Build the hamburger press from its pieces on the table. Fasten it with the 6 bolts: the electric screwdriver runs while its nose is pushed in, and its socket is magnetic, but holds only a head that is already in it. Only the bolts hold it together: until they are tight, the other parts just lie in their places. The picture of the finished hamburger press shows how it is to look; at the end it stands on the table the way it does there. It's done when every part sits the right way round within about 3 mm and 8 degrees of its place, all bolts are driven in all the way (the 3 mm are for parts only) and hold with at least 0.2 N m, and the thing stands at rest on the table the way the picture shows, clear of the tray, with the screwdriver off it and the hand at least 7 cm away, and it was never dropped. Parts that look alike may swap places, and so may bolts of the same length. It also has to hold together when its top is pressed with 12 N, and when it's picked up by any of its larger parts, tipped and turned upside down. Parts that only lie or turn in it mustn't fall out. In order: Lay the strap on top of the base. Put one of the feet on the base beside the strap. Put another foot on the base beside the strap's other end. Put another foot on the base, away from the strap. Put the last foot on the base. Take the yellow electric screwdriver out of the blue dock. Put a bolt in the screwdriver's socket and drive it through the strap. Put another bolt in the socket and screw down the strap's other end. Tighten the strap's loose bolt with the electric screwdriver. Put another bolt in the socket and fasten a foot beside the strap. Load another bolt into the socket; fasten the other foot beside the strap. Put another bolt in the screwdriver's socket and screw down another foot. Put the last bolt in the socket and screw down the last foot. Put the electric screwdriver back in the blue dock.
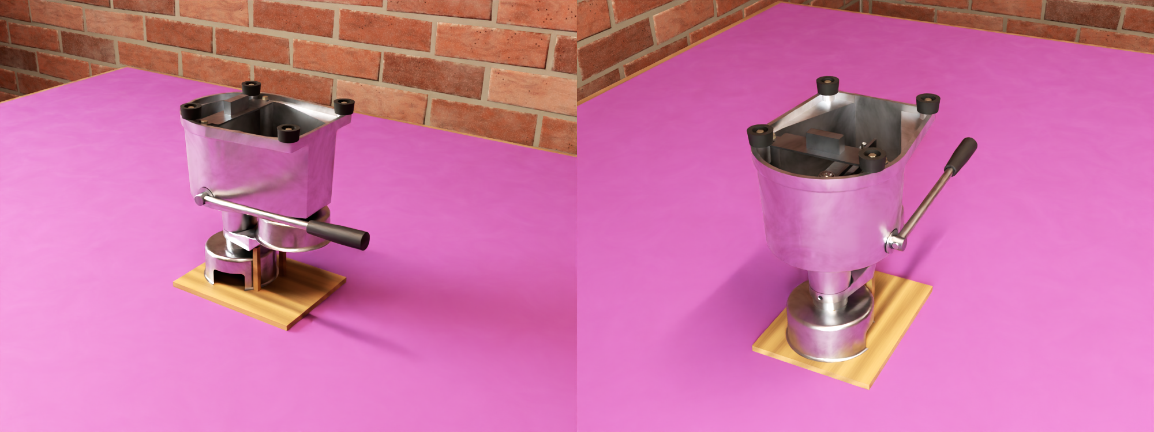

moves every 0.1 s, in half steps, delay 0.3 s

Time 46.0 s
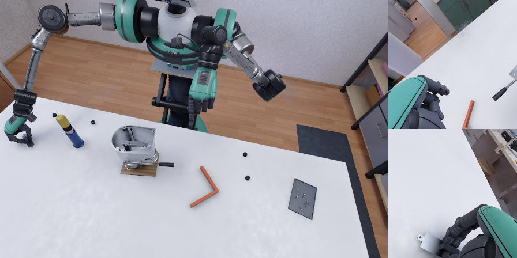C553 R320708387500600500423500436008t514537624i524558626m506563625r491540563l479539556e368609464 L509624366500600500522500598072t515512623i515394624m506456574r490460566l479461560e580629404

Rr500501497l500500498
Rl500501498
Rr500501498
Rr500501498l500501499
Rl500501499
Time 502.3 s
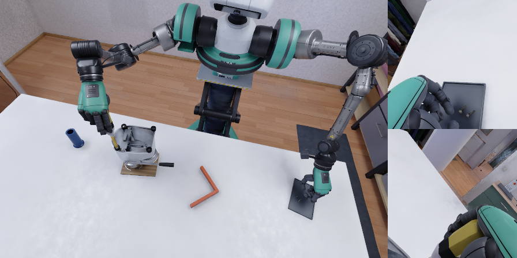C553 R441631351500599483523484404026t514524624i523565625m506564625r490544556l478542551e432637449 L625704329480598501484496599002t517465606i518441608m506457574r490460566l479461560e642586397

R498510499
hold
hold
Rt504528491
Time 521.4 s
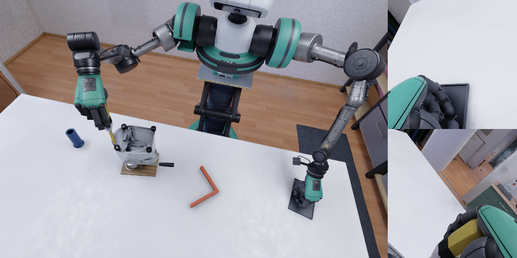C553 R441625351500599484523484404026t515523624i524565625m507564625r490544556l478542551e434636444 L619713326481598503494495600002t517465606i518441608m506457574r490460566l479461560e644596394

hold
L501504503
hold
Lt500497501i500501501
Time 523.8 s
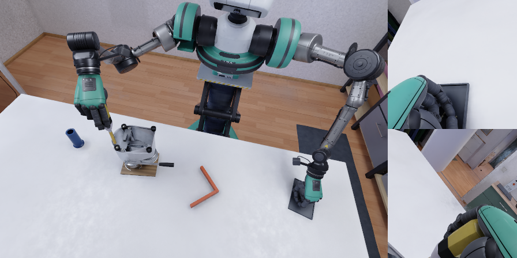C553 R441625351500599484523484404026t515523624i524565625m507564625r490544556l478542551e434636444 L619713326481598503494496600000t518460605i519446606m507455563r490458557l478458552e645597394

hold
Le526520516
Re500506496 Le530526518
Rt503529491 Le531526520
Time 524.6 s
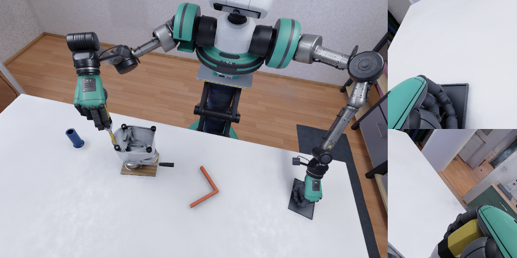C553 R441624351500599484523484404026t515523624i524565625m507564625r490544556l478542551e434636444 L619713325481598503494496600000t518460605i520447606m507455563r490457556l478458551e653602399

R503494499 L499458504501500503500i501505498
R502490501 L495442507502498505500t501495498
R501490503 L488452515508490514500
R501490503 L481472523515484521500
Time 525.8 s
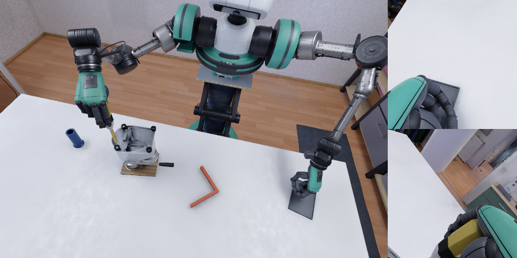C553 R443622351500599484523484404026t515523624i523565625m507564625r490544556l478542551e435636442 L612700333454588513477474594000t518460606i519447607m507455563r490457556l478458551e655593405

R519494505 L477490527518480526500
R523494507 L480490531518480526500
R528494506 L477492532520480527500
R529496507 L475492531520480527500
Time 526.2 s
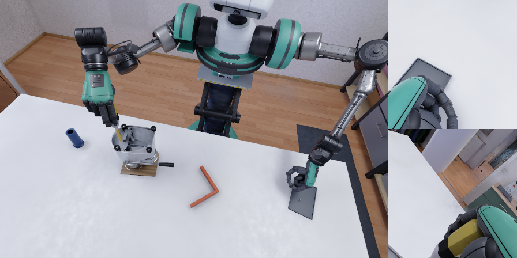C553 R448622352500599484523484404026t515523624i523565625m507564625r490544556l478542551e435636442 L607698339435575515470457585000t518460606i519447607m507455563r490457556l478458551e663600412

R529498507 L476492529520478527500
R529500507 L478492530518478526500
R529500507 L478492530517480528500e517526528
R529498507 L478494530517480528500
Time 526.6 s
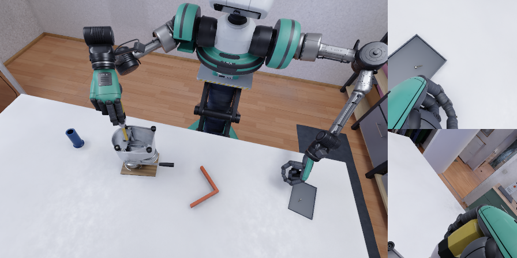C553 R453621353500599484522484404026t515523624i523565625m507564625r490544556l478542551e435637442 L601696345420559514468440574000t518460606i519447607m507455563r490457556l478458551e667605417

R529498507 L476494529520480527500
R528500504 L475494527520480527500
R528498504 L471492525518480526500e515550538
R528496504 L471492525518480526500e516580558
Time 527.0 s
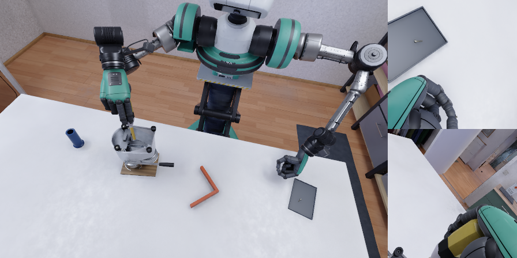C553 R459622354500599484523484404026t515523624i523565625m507564625r490544556l478542551e436637441 L596693351409541507471425560000t518460606i519447607m507455563r490457556l478458551e671610423

R529496507 L475492527518480526500
R529498507 L477492526517478528500
R528500504 L475492525520480527500
R528500504 L472490522520480527500
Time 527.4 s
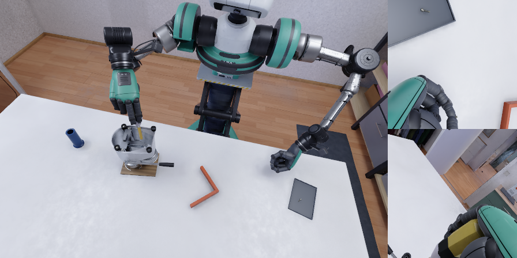C553 R464622355500599484522484404026t515523624i523565625m507564625r490544556l478542551e437638440 L590692355403525499477415547000t518460606i519447607m507455563r490457556l478458551e674621431

R528498504 L471492519518480526500
R528496506 L469496520517480528500
R528496506 L469494518517478528500
R528498506 L468492517518478526500
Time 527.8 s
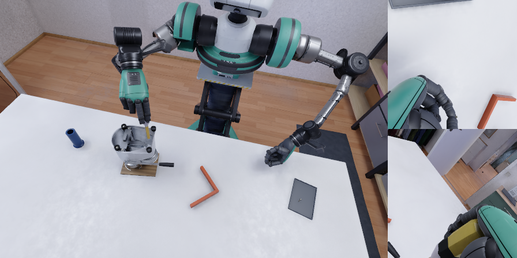C553 R471622356500599484522484404026t515523624i523565625m507564625r490544556l478542551e438638439 L584689360401504484491405530000t518460606i519447607m507455563r490457556l478458551e675629438

R528498506 L466492517520480527500t500495498
R528498506 L465492514518480526500
R529496507 L465494514518480526500
R529496507501498498500 L465492514518480526500
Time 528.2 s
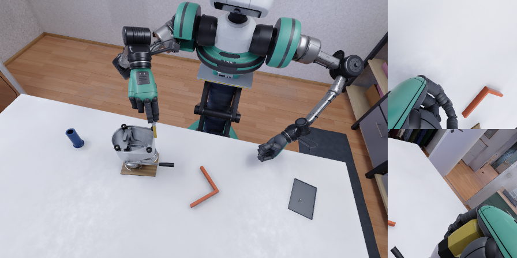C553 R477622357500599484523484404026t515523624i523565625m507564625r490544556l478542551e439639438 L578687363406489468506402517000t518460606i519447607m507455563r490457556l478458551e674633442

R529498507 L463492513520480527500
R529498507 L461492513520480527500
R529498507 L460490510518480526500
R531498508 L459490506518480526500
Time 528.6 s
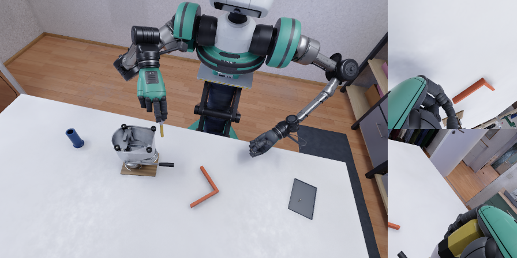C553 R483622358501599484523484404026t515523624i523565625m507564625r490544556l478542551e441639436 L571685365415476453524403506000t518460606i519447607m507455563r490457556l478458551e673638443

R529498507 L457490505518480526500
R528500504 L457488507520480527500
R529500503 L457488505520478527500
R529498503 L460490504519478524500
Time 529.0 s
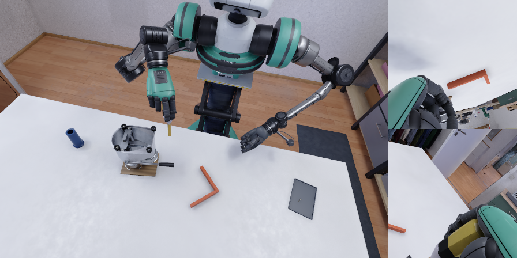C553 R489623359501599484523485404026t515523624i523565625m507564625r490544556l478542551e443639433 L563683366429469437542409498000t518460606i519447607m507455563r490457556l478458551e671644441

R530496505 L458492503518480526500
R531498508 L458492503518480526500
R531500510 L457492501520480527500
R527500508 L456490498518480526500
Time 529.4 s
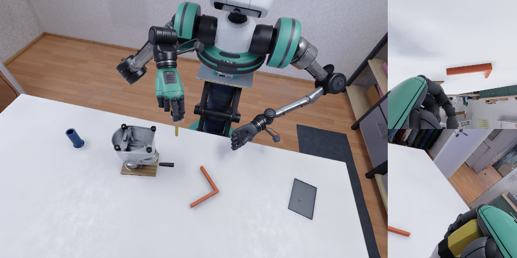C553 R495623360501599484523485404026t515523624i523565625m507564625r490544556l478542551e445639431 L554681367447466423559419495000t517459606i519447607m507455563r490457556l478458551e666653439

R526498506 L454490497518480526500
R526500506 L456490498520480527500
R521502506 L456490496520480527500
R518502505 L455490495518480526500
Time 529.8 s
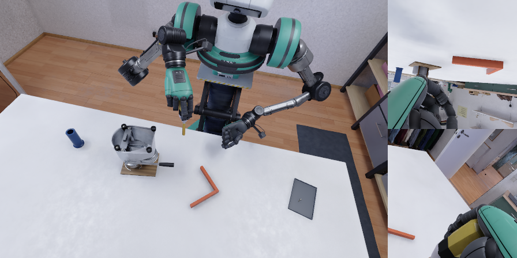C553 R500623361501599484523484404026t515523624i523565625m507564625r490544556l478542551e447639429 L547680366463468413572431494000t517459606i519447607m507455563r490457556l478458551e656666441

R514502503 L453490495518480526500
R515502501 L455490494518480526500
R516504502 L455488494518480526500
R518504505 L455488494520480527500
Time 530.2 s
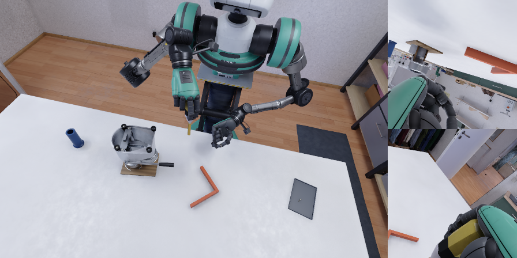C553 R506624362501599484523485404026t515523624i523565625m507564625r490544556l478542551e449639427 L537678365484476404586449499000t517459606i519447607m507455563r490457556l478458551e641678445

R515504506 L453488495520480527500e409526514
R509504504 L452488497520478527500e418518496
R504504501 L452488497519478524500e428508475
R500504500 L455486494518480526500e431502473
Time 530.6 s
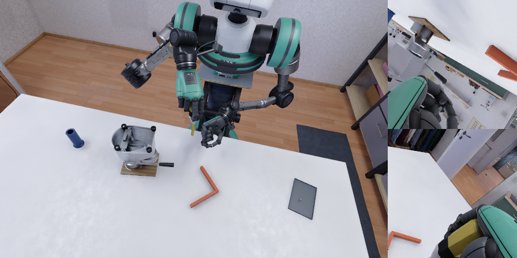C553 R508625362501599484523485404026t515523624i523565625m507564625r490544556l478542551e450640426 L529677363500486401593464505000t517459606i519447607m507455563r490457556l478458551e622686450

R500504500 L455488494518480526500
R502504501 L457492494520480527500e424498496
R501502503 L465490495515484521500e443494487
R502504501 L475492497511488515500e464494482
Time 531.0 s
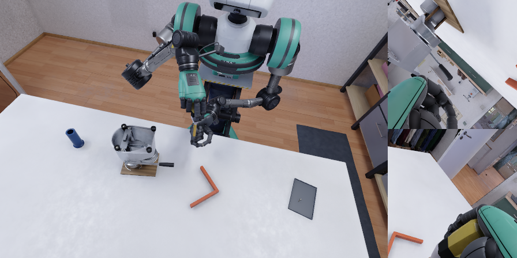C553 R510627363501599484523484404026t515523624i523565625m507564625r490544556l478542551e450641426 L520675362517502402597480517000t517459606i519447607m507455563r490457556l478458551e606689447

R502502501 L487496499505494508500
L496498500
hold
hold
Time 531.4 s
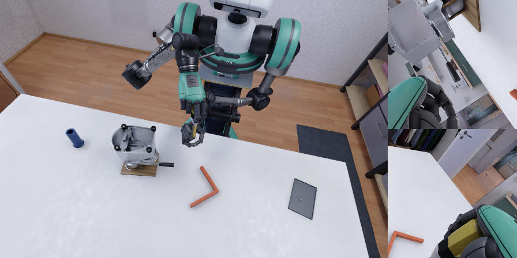C553 R510628363501599484523484404026t515523624i523565625m507564625r490544556l478542551e450642426 L512673361529517406596494528000t517459606i519447607m507455563r490457556l478458551e594688445

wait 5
Li501506496
hold
hold
Ri498484495
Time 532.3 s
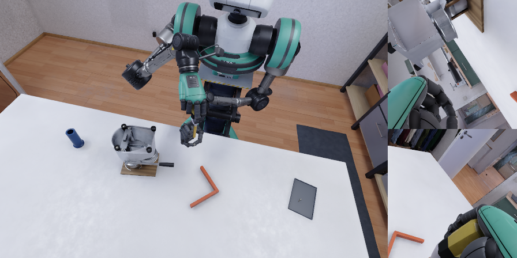C553 R510629363501599484523484404026t515523624i523565625m507564625r490544556l478542551e450642426 L511673361530519406595496529000t517459606i519447607m507455563r490457556l478458551e593688445

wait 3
R500500500500502500500
R502502501500508500500
R502510501500514500500
R503518503500522500500
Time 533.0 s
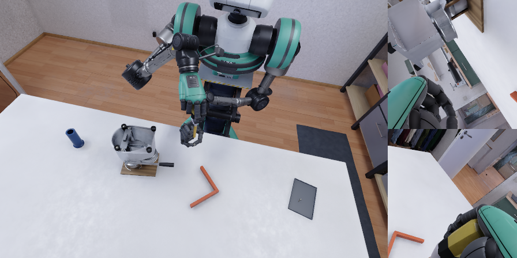C553 R510629363501599484523484404026t515523624i524565626m507564625r490544556l478542551e450642426 L511673361530519406595496529000t517459606i519447607m507455563r490457556l478458551e593688445

R503528503500528500500
R504530501500532500500
R504526501500528500500
R504516501500520500500
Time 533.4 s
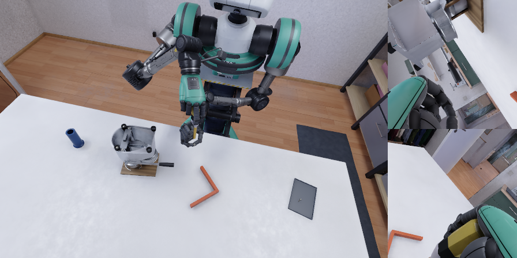C553 R510631363500599484514485402026t515523624i524565626m507564625r490544556l478542551e451643426 L511673361530519406595496529000t517459606i519447607m507455563r490457556l478458551e593688445

R502508501500512500500
hold
R501498503
hold
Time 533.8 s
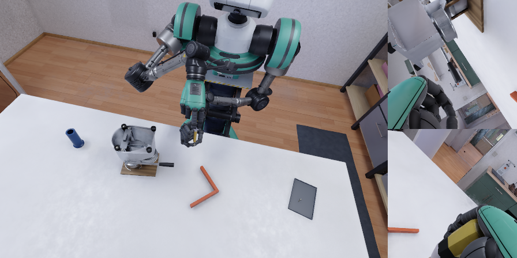C553 R511637363497599485496484401026t515523624i524565626m507564625r490544556l478542551e453644426 L511673361530519406595496529000t517459606i519447607m507455563r490457556l478458551e593688445

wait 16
R500498500
R501502498
R499506497
R500510500
R500512500
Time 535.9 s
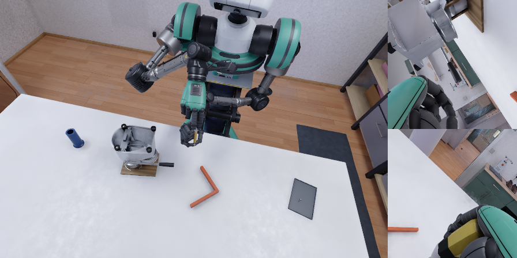C553 R511637363497599485493485401026t515523624i524565626m507564625r490544556l478542551e453645425 L511673361530519406595496529000t517459606i519447607m507455563r490457556l478458551e593688445

R502514501 L499498502
R500510500
R499502502
hold
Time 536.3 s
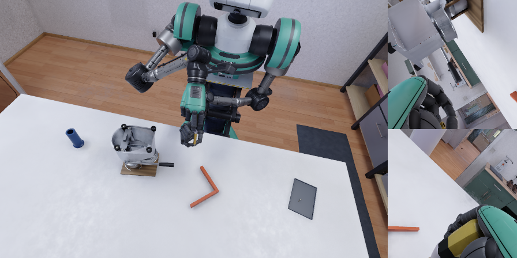C553 R511640363497599485493485401026t515523624i524565626m507564625r490544556l478542551e453646426 L511673361530519406595496529000t517459606i519447607m507455563r490457556l478458551e593688445

hold
hold
hold
hold
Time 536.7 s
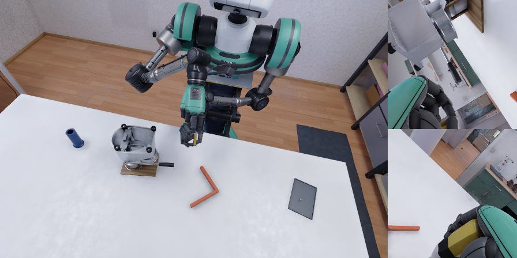C553 R511641363497599485493485401026t515523624i524565626m507564625r490544556l478542551e453647427 L511673361530519406595496529000t518460606i519447607m507455563r490457556l478458551e593688445

hold
R500494500
R500492500
L500498500
hold
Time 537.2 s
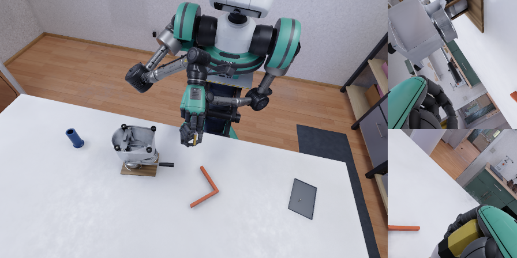C553 R511641363497599485492485401026t515523624i524565626m507564625r490544556l478542551e453647427 L511673361530519406595496529000t518460606i519447607m507455563r490457556l478458551e593688445

hold
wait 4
R501494503
R501488503
R501484503
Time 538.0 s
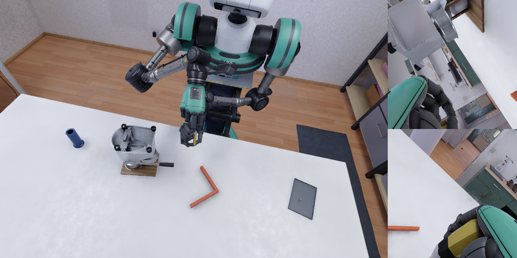C553 R511641363497599485492485401026t515523624i524565626m507564625r490544556l478542551e453646427 L511673361530519406595496529000t518460606i519447607m507455563r490457556l478458551e593688445

R499482502
R499482502
hold
hold
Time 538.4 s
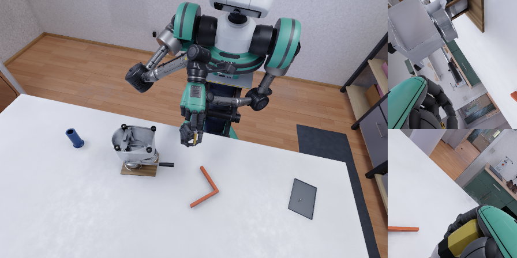C553 R511639363497599485493485401026t515523624i524565626m507564625r490544556l478542551e453645426 L511673361530519406595496529000t518460606i519447607m507455563r490457556l478458551e593688445

hold
hold
Rt503528490
Ri498484494
Rt504528491
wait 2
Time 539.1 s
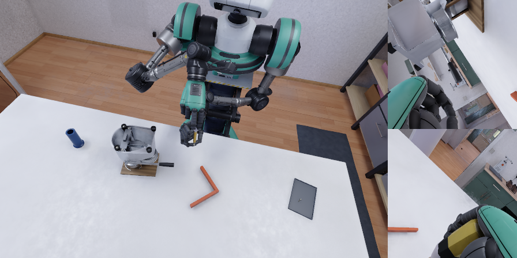C553 R511637363497599485493485401026t515523624i524565626m507564625r490544556l478542551e453645425 L511673361530519406595496529000t518460606i519447607m507455563r490457556l478458551e593688445

Rt503529491m499490496
hold
hold
hold
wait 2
